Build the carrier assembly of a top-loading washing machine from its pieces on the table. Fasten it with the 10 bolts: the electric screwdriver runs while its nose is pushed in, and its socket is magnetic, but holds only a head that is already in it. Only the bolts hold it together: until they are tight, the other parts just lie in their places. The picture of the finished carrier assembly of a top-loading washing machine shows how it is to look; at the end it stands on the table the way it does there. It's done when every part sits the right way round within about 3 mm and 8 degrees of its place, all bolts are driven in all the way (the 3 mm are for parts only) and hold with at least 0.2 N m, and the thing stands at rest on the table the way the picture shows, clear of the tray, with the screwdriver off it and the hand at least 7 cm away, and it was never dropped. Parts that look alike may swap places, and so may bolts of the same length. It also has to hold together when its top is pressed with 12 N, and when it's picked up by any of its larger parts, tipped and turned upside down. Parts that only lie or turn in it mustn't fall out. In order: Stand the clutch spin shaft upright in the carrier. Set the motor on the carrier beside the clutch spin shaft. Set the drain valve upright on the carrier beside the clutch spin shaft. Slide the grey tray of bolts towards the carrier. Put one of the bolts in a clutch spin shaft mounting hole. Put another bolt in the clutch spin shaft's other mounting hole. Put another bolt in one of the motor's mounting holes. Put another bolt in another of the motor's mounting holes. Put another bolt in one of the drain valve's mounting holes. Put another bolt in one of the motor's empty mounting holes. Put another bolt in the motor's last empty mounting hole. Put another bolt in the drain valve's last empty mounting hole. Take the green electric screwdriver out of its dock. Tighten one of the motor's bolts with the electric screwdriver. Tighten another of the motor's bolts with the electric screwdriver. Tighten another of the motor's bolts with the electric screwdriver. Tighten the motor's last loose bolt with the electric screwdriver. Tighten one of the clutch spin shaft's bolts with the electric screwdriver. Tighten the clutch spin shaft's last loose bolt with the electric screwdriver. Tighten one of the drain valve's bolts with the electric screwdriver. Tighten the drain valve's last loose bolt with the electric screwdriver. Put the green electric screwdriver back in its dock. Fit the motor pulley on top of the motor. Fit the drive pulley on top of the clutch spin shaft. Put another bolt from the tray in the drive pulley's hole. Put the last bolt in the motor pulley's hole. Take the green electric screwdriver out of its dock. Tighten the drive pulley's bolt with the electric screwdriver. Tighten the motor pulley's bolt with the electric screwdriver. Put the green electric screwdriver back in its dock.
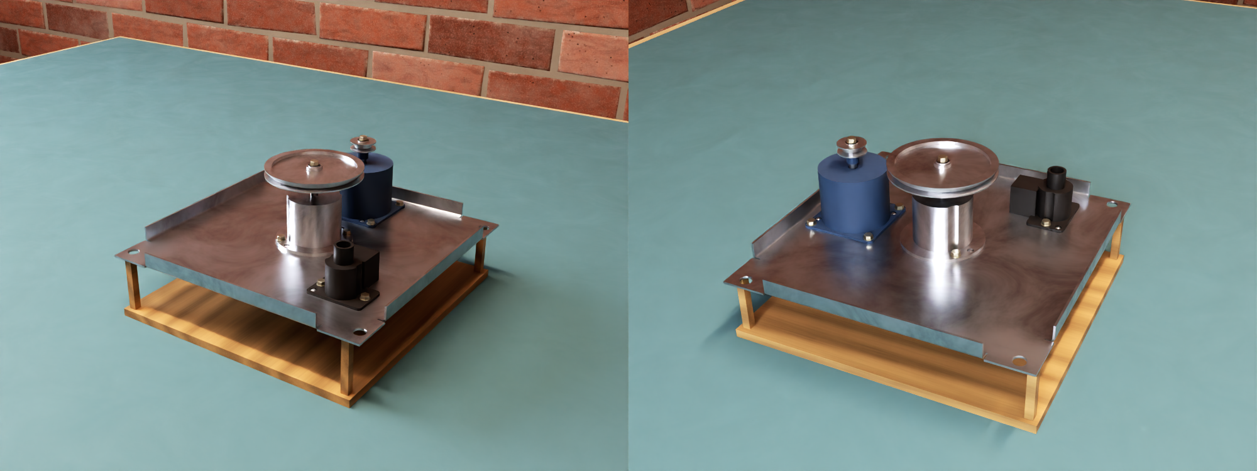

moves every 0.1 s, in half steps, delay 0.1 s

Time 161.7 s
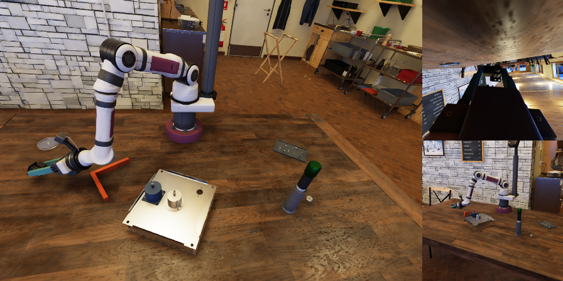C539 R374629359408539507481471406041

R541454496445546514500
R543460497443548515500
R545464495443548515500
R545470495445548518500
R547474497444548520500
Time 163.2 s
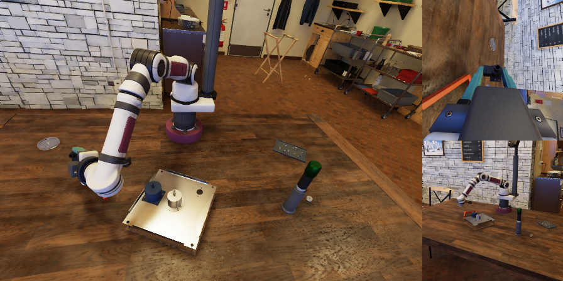C539 R411613357437542565504418557041

R550508506459556532500
R550510506461556532500
R551512508463558531500
R551516510467560531500
R551520510469562532500
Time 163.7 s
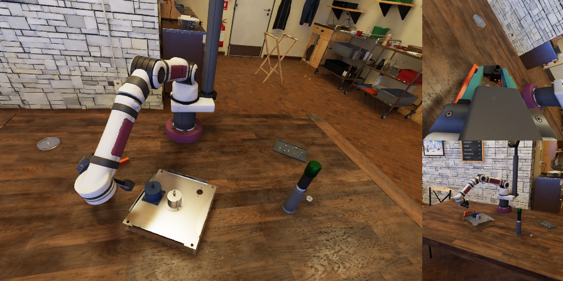C539 R424615359461551576558449564041

R553524510473562532500
R553530512475564531500
R552536514479566529500
R554542516483568530500
R552548514486566528500
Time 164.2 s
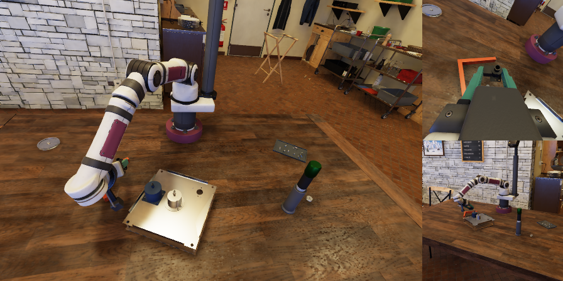C539 R439623362491560579596483524041

R547552511490560525500
R539552510493552519500
R527544506496538514500
R516536502497522508500
R508528501497510504500
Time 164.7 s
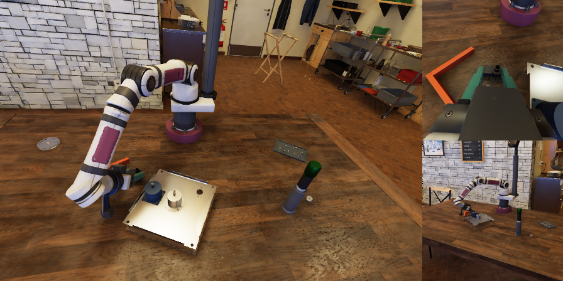C539 R448636364513564576599499484041

R504520501
R500510500500500500500
R500506500
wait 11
R500502500
hold
R500500498
hold
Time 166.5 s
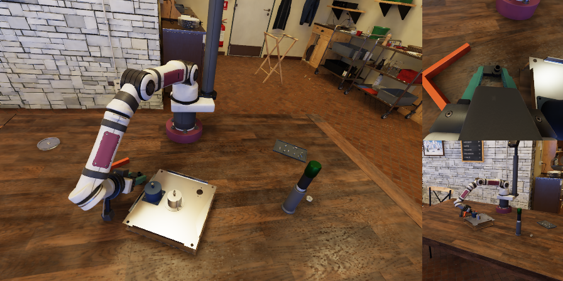C539 R448638365513564575598500483041

hold
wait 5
R500502500500500500514
R500502500500500500509
hold
R500500500
